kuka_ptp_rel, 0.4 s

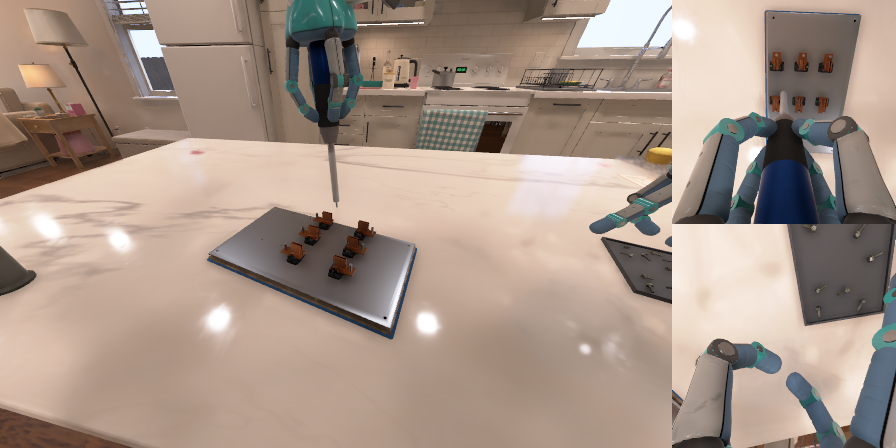R joints 34 67 -30 102 80 -93 -153, 428 -389 86, -3 12 -99, -99 -10 1, 11, tips 0 -12 111, 96 0 108, 0 12 111, -93 0 111. L joints 90 29 -67 75 -86 92 -90, 506 47 220, -4 -9 -99, -90 -44 7, 23, tips 0 19 122, 18 0 122, 0 -18 121, -19 0 121. Torso joints 414. Base. Camera 166 8 264, 83 7 -56, 8 -100 0

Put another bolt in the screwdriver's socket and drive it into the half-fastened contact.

R: PTP_REL {A1 -1.12, A2 0.66, A3 -2.20, A4 -5.81, A5 -5.59, A6 3.17, A7 -5.17}
R: GRIP(11.9)
R: SET_ring({ring_x -1.9, ring_y 0.0, ring_z -1.5})
L: PTP_REL {A1 -1.00, A2 -0.63, A3 -2.50, A4 -1.46, A5 -2.44, A6 0.03, A7 -3.02}
L: GRIP(8.1)
